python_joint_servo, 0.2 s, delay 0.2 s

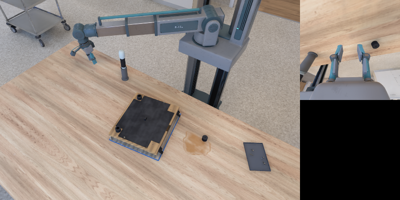R joints 49 88 143 147 -5 -95 144, 508 -558 83, -14 4 -99, -24 -97 0, 42. Torso joints 605. Base. Camera 1215 450 1032, -52 -40 -76, -59 80 -2
arm.servo_j([0.857, 1.535, 0.143, 0.147, -0.084, -1.651, 2.521])
arm.gripper.move(0.042)
torso.move(0.605)
base.move(0.000, 0.000, 0.000)

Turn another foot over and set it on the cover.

arm.servo_j([0.967, 1.527, 0.162, 0.166, -0.106, -1.667, 2.500])
